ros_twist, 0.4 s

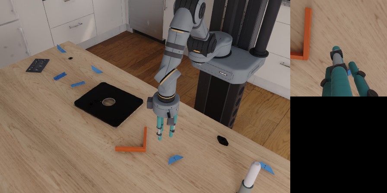R 536 70 844, -1 -1 -100, -100 -5 1, 42. Base. Camera 1124 508 1651, -56 -52 -64, -68 74 0

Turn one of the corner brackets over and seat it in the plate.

twist: {linear: {x: 0.111, y: 0.151, z: -0.059}, angular: {x: 0.00, y: -0.02, z: -0.50}}
gripper: {position: 0.042}
cmd_vel: {linear: {x: 0.000, y: 0.000}, angular: {z: 0.000}}
